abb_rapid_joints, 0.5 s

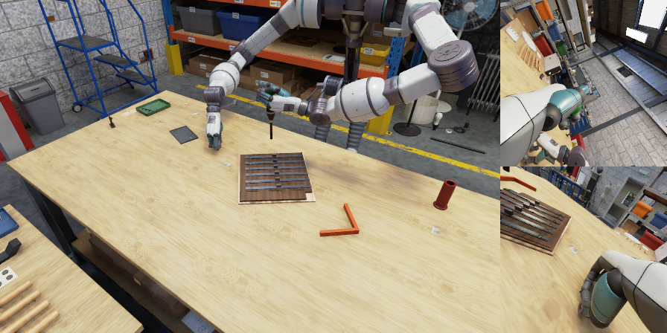R joints 4 52 -2 106 54 -48 -2, 545 -441 -1, -1 7 -100, 96 26 1, 0, tips 24 50 133, 28 65 135, 9 54 84. L joints 99 27 -122 112 -85 -43 -106, 513 -221 332, -38 -90 22, -92 38 0, 0, tips 85 -117 98, 31 -61 103, 7 -56 96. Torso joints 521. Base. Camera 1591 313 844, -70 -39 -60, -47 88 -3
T_ROB_R: MoveAbsJ [4.0,51.6,-2.3,106.2,54.4,-48.4,-2.4], vmax, fine, tool0;
T_ROB_R: g_MoveTo 0.0;
T_ROB_R: Set_thumb [24.0,49.9,133.1];
T_ROB_R: Set_index [27.8,65.5,135.1];
T_ROB_R: Set_middle [9.0,54.2,83.8];
T_ROB_L: MoveAbsJ [99.1,26.5,-122.4,111.9,-85.4,-43.1,-105.8], vmax, fine, tool0;
T_ROB_L: g_MoveTo 0.0;
T_ROB_L: Set_thumb [84.7,-117.1,97.9];
T_ROB_L: Set_index [31.5,-61.1,103.5];
T_ROB_L: Set_middle [6.8,-56.1,95.6];
Set_torso [521.4];
Set_base [0.0,0.0,0.0];

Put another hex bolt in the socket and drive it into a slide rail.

T_ROB_R: MoveAbsJ [3.4,52.5,-1.3,107.5,54.9,-49.1,-1.6], vmax, fine, tool0;
T_ROB_R: g_MoveTo 0.5;
T_ROB_R: Set_thumb [23.9,51.3,133.0];
T_ROB_R: Set_index [28.7,62.9,134.4];
T_ROB_R: Set_middle [8.9,54.2,84.3];
T_ROB_L: MoveAbsJ [99.3,26.6,-122.4,112.0,-85.1,-42.8,-106.2], vmax, fine, tool0;
T_ROB_L: Set_thumb [82.6,-117.8,98.4];
T_ROB_L: Set_index [31.5,-60.6,100.8];
T_ROB_L: Set_middle [6.9,-56.8,92.3];
Set_base [-0.1,0.0,0.0];
